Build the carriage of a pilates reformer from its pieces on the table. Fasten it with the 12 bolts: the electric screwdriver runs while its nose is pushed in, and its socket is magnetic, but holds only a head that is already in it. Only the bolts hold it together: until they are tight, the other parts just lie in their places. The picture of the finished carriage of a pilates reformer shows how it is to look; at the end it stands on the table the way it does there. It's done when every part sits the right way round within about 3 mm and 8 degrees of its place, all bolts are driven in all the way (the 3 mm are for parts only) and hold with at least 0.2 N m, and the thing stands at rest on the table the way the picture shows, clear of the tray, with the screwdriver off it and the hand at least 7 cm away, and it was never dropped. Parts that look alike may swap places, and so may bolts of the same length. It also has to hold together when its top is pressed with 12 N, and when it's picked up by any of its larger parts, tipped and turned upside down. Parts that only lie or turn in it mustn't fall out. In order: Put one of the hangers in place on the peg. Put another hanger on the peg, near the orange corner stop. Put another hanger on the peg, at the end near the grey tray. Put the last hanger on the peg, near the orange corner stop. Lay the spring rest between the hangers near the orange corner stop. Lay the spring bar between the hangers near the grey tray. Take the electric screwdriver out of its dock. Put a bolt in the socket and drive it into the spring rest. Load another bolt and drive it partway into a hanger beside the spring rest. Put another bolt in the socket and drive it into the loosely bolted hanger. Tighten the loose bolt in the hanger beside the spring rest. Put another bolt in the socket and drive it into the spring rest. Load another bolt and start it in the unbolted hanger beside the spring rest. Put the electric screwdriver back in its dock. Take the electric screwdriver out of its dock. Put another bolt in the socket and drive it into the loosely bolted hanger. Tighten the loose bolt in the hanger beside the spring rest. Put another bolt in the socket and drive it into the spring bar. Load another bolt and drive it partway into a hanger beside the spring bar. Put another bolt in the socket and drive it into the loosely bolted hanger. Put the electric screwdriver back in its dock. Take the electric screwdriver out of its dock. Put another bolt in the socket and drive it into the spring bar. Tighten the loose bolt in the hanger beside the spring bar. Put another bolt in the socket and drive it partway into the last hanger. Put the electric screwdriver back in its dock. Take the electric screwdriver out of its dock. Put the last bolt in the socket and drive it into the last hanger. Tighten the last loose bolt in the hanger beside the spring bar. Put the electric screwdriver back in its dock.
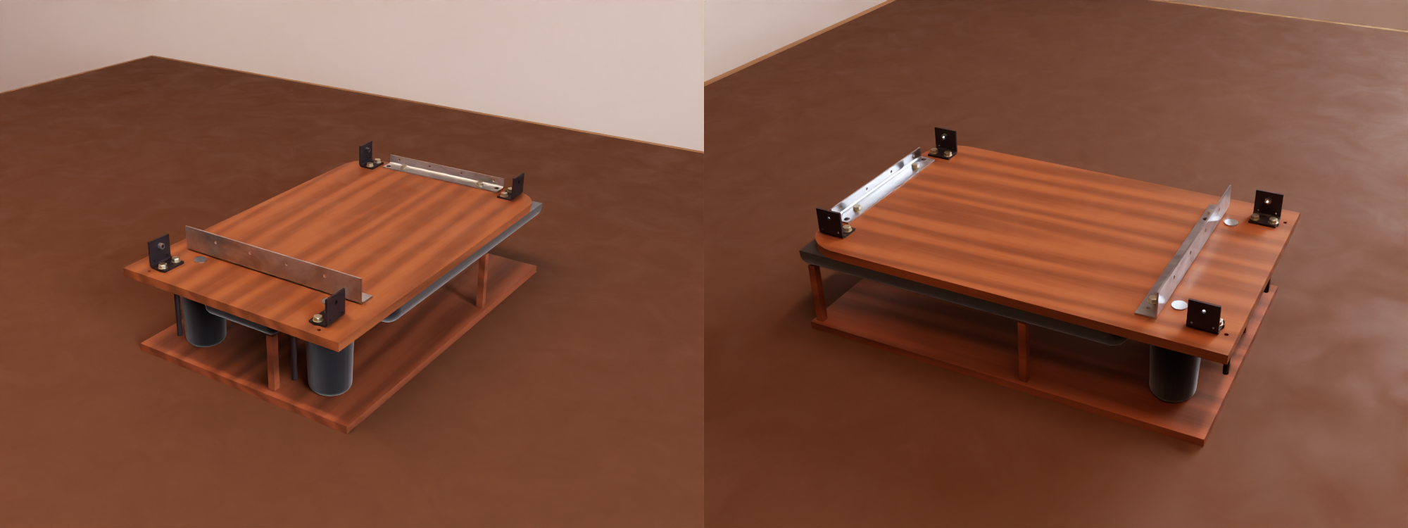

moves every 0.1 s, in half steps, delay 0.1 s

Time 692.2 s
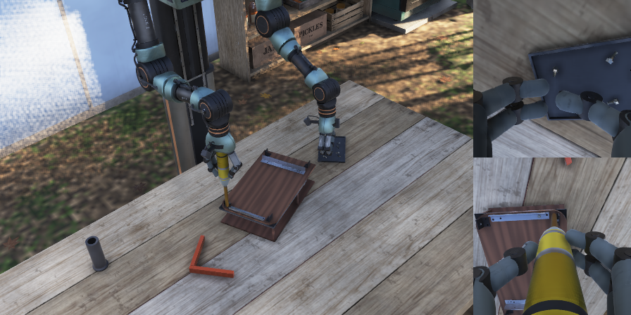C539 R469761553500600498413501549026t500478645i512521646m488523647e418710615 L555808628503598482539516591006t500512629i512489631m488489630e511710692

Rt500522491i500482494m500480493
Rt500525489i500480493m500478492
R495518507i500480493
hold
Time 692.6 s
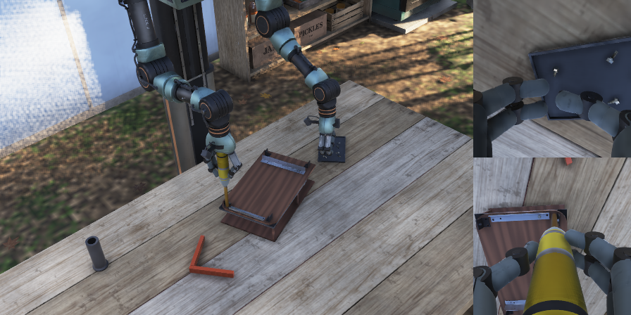C539 R469761553500600498413501549024t500480644i512520646m488522646e418710615 L555808628503598482539516591006t500512629i512489631m488489630e511710692

R495518507
hold
hold
hold
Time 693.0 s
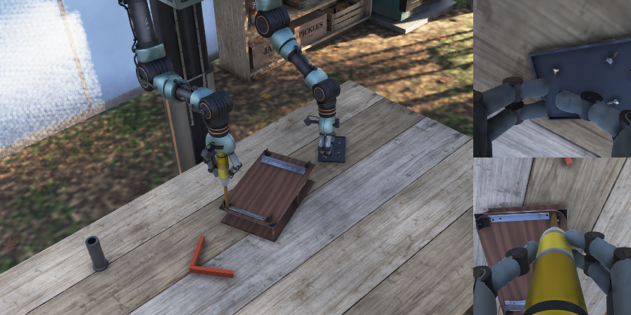C539 R469761553501600498413501549024t500480644i512520646m488522646e418710615 L555808628503598482539516591006t500512629i512489631m488489630e511710692

R495518507
hold
hold
R497518507
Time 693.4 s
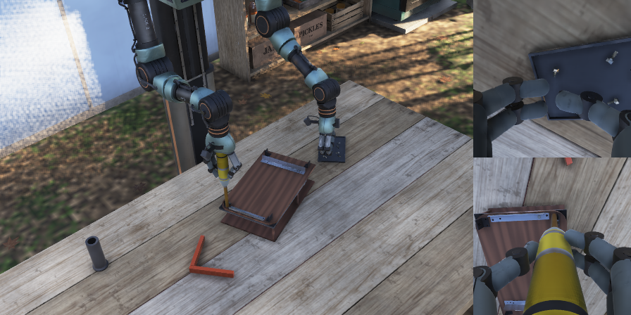C539 R468761553501600498413501549024t500480644i512520646m488521646e418710615 L555808628503598482539516591006t500512629i512489631m488489630e511710692

hold
hold
hold
R496520505
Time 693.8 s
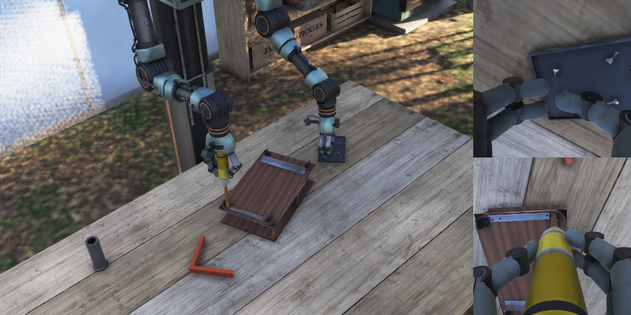C539 R469761553500600498413501549024t500480644i512520646m488521646e418710615 L555808628503598482539516591006t500512629i512489631m488489630e511710692

hold
hold
hold
hold
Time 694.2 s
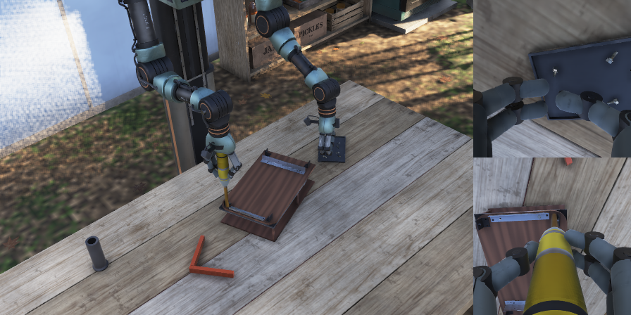C539 R469761553500600498413501549024t500480644i512520646m488522646e418710615 L555808628503598482539516591006t500512629i512489631m488489630e511710692

hold
hold
hold
R495516507
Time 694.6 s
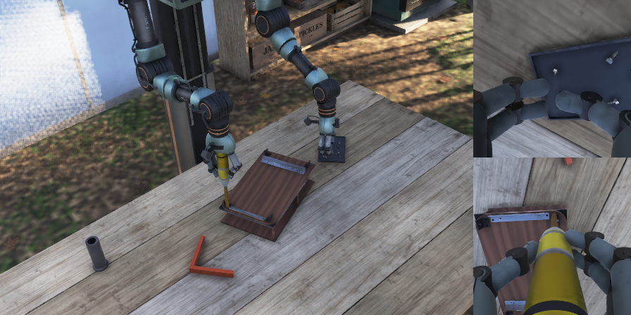C539 R469761553500600498413501549024t500480644i512520646m488522646e418710615 L555808628503598482539516591006t500512629i512489631m488489630e511710692

R495512507
R497508507
R497502507
R497498507
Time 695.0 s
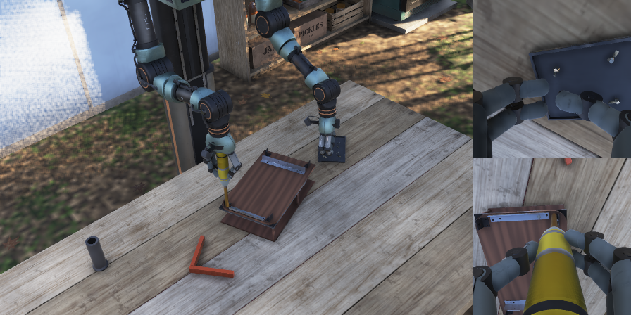C539 R468761553500600499413501549024t500480644i512520646m488521646e418710615 L555808627503598482539515591006t500512629i512489631m488489630e511711693

R498496506
hold
R498502506
R498500506
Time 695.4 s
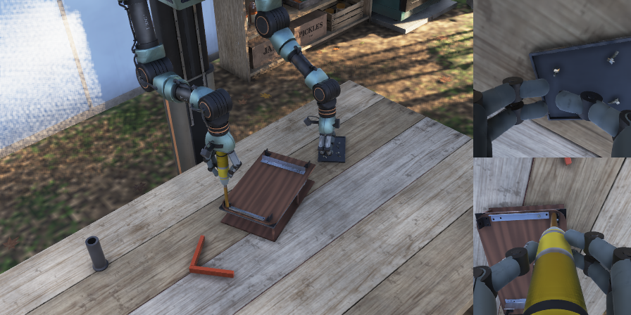C539 R468760553501600499413501549024t500480645i512520646m488521646e418710616 L555808627503598482539515591006t500512629i512489631m488489630e511711693

hold
hold
hold
hold
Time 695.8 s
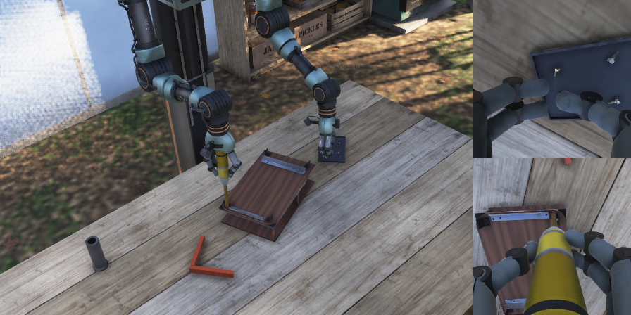C539 R468760553501600499413501549024t500480645i512520646m488521646e417710616 L555808627503598482539515591006t500512629i512489631m488489630e511711693

hold
hold
hold
hold
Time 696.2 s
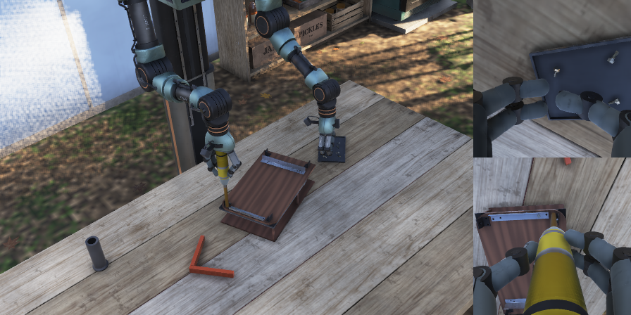C539 R468760553501600499413501549024t500480645i512520646m488521646e417710616 L555808627503598482539515591006t500512629i512489631m488489630e511711693

hold
hold
hold
hold
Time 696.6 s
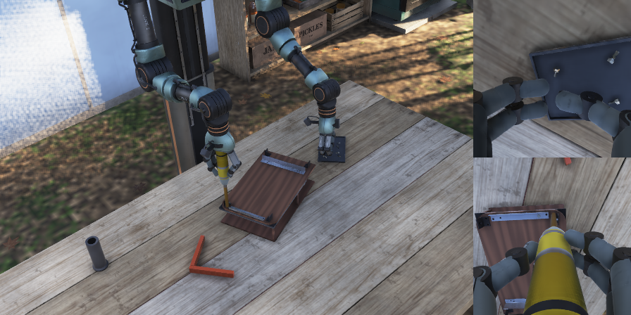C539 R468760554501600499413501549024t500480645i512520646m488521646e417710616 L555808627503598482539515591006t500512629i512489631m488489630e511711693

hold
hold
hold
hold
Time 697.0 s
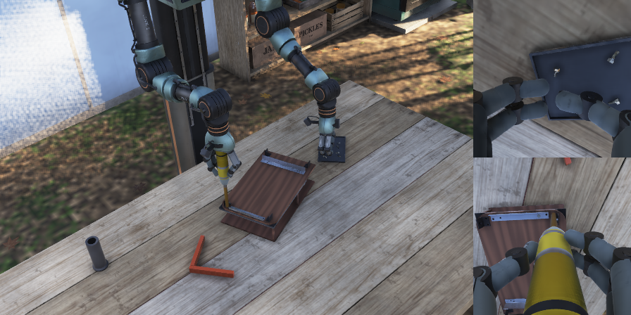C539 R468760554501600499413501549024t500480645i512520646m488521646e417710616 L555808627503598482539515591006t500512629i512489631m488489630e511711693

hold
hold
hold
hold
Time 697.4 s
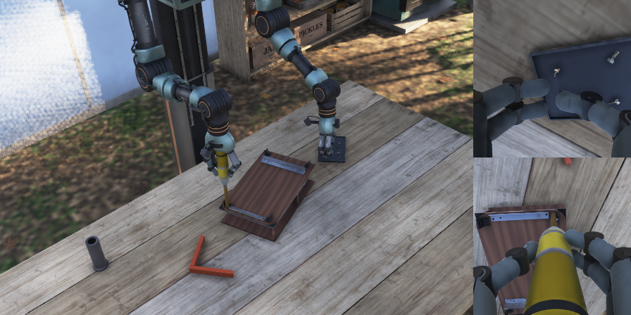C539 R468760554501600499413501549024t500480645i512520646m488521646e417710616 L555808627503598482539515591006t500512629i512489631m488489630e511711693

hold
hold
hold
hold
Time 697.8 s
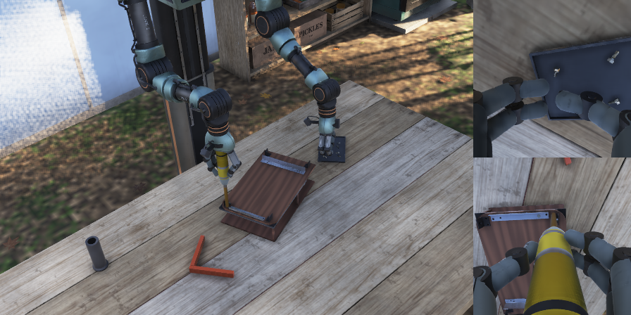C539 R468760554501600499413501549024t500480645i512520646m488521646e417710616 L555808627503598482539515591006t500512629i512489631m488489630e511711693

hold
hold
hold
hold
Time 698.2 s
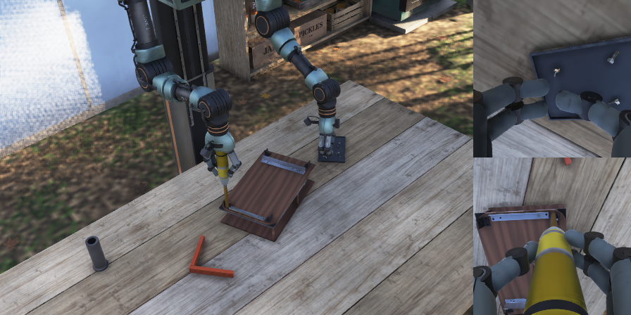C539 R468760554501600499413501549024t500480645i512520646m488521646e417710616 L555808627503598482539515591006t500512629i512489631m488489630e511711693

hold
hold
hold
hold
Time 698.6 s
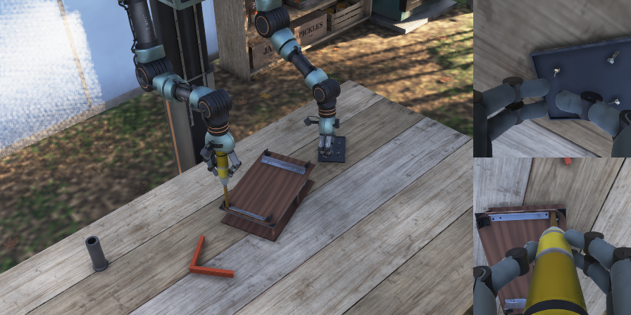C539 R468760554501600499413501549024t500480645i512520646m488521646e417710616 L555808627503598482539515591006t500512629i512489631m488489630e511711693

hold
hold
hold
R498496504
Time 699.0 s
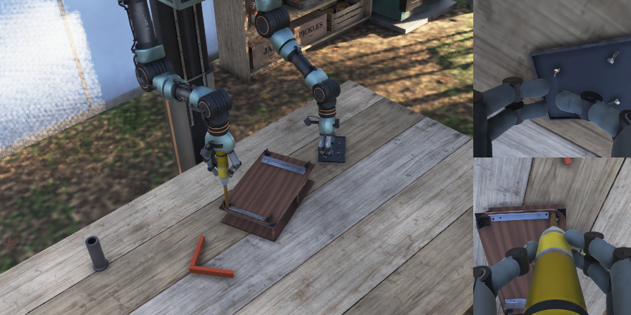C539 R468760554501600499413501549024t500480645i512520646m488521646e417710616 L555808627503598482539515591006t500512629i512489631m488489630e511711693

R498488504
R498482504
R501478503
R499474502
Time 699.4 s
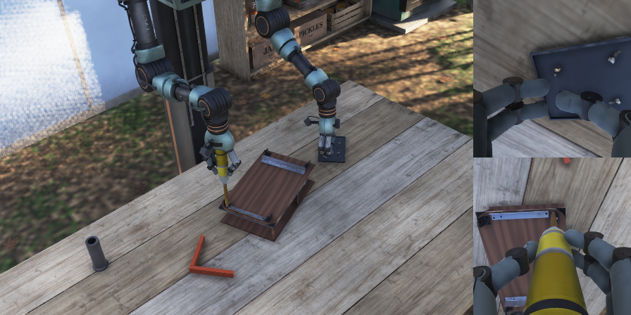C539 R468758554501600499413501549024t500480645i512520646m488521647e417710615 L555808627503598482539515591006t500512629i512489631m488489630e511711693

R499466502
R502462505
R506460511
R508476516
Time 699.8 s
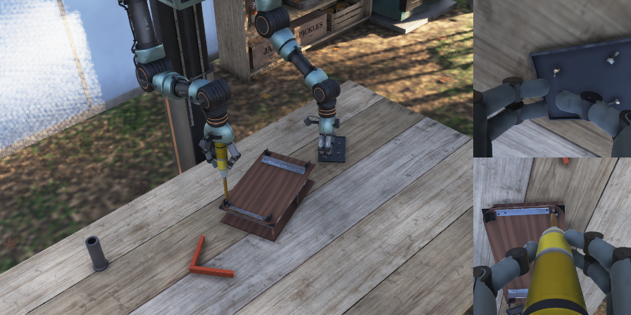C539 R469751555501600500413501549024t500480645i512520646m488521647e418710615 L555808627503598482539515591006t500512629i512489631m488489630e511711693

R511498522502500501500
R509506519
hold
hold
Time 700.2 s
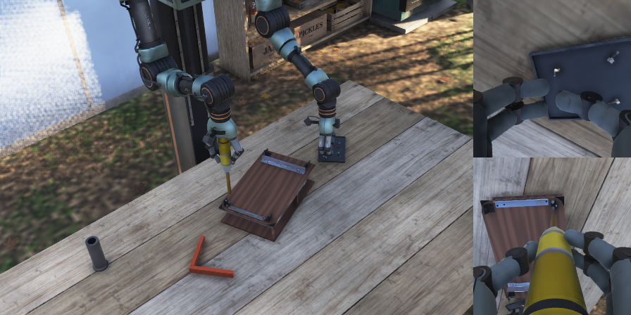C539 R471751558501600500413500549024t500480645i512520646m488521647e420710617 L555808627503598482539516591006t500512629i512489631m488489630e511711693

hold
hold
hold
hold
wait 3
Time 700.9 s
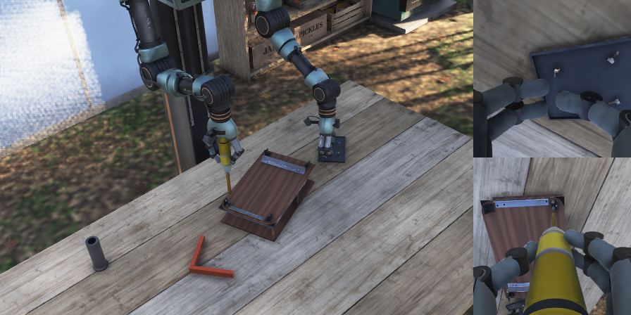C539 R471752558501600501413500549024t500480645i512520646m488521647e420710617 L555808627503598482539515591006t500512629i512489631m488489630e511711693

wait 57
R497498501
R494508498
R492518492
R494520493
R497516497
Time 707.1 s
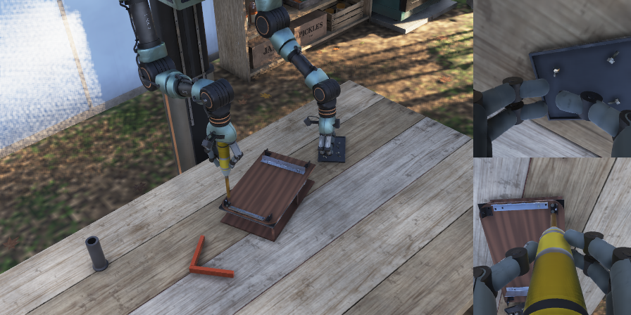C539 R470755556501600501413500549024t500480645i512520646m488521647e419710616 L555808627503598482539515591006t500512629i512489631m488489630e511711693

R497514501
R498510504
R498504504
hold
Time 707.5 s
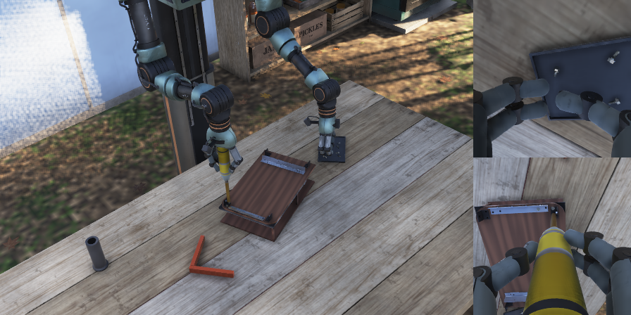C539 R469759556501600501413500549024t500480645i512520646m488521647e419711617 L555808627503598482539515591006t500512629i512489631m488489630e511711693

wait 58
R499496502
R500498500
hold
R499500502
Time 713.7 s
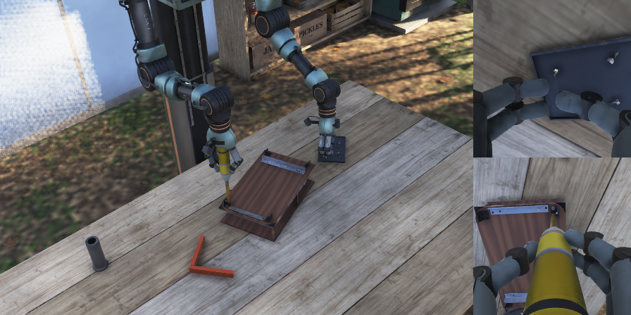C539 R470759556501600501413500549024t500480645i512520646m488521647e419710616 L555808627503598482539515591006t500512629i512489631m488489630e511711693

hold
R498500504
hold
hold
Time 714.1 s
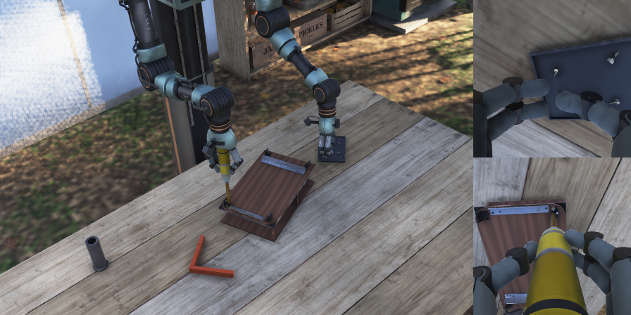C539 R470759556501600500413500549024t500480645i512520646m488521647e419710617 L555808627503598482539515591006t500512629i512489631m488489630e511711693

hold
hold
hold
hold
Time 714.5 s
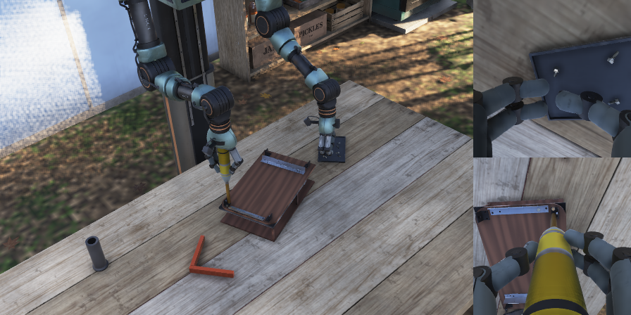C539 R470759556501600500413500549024t500480645i512520646m488521647e419710617 L555808627503598482539515591006t500512629i512489631m488489630e511710693

hold
hold
hold
hold
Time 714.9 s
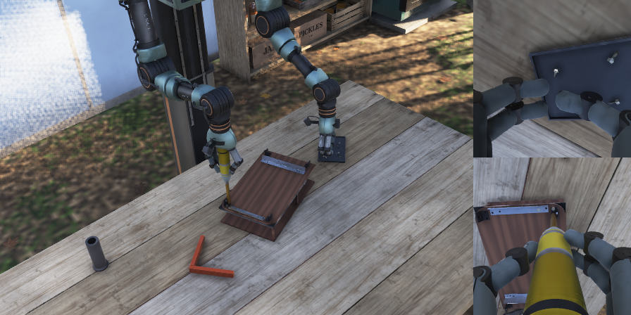C539 R470759556501600500413500549024t500480645i512520646m488521647e419710617 L555808627503598482539515591006t500512629i512489631m488489630e511711693

hold
hold
hold
hold
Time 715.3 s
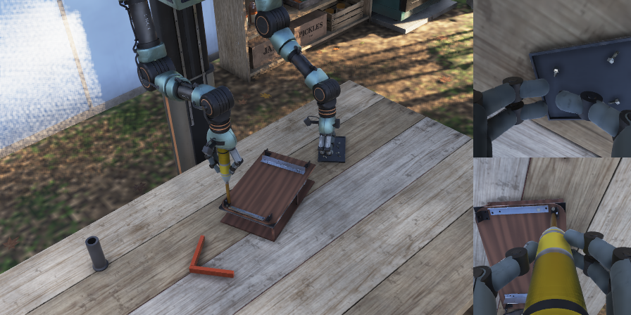C539 R470759556501600500413500549024t500480645i512520646m488521647e419711617 L555808627503598482539515591006t500512629i512489631m488489630e511711693

hold
hold
hold
hold
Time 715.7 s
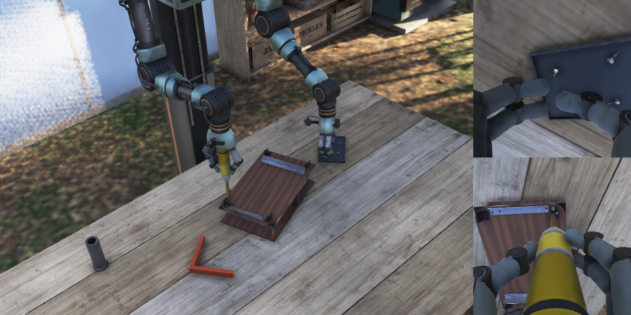C539 R470759556501600500413500549024t500480645i512520646m488521647e419711617 L555808627503598482539515591006t500512629i512489631m488489630e511711693

hold
hold
hold
hold
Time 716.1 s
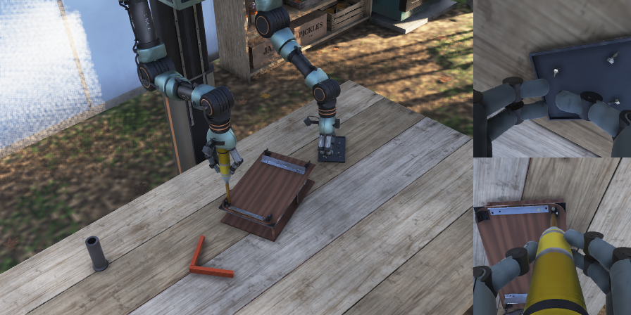C539 R470759556501600500413500549024t500480645i512520646m488521647e419711617 L555808627503598482539515591006t500512629i512489631m488489630e511711693

hold
hold
hold
hold
